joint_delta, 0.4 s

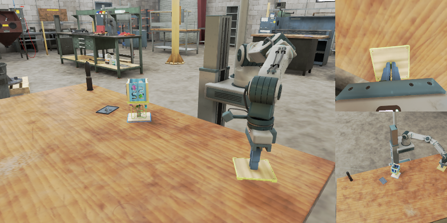R joints 48 76 -47 42 47 75 66, 392 -627 836, 0 0 -100, -58 81 0, 4. Torso joints 507. Base. Camera 626 -1250 1231, -64 69 -35, 74 68 0

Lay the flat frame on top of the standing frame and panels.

R500499500502501499498496 B417500500
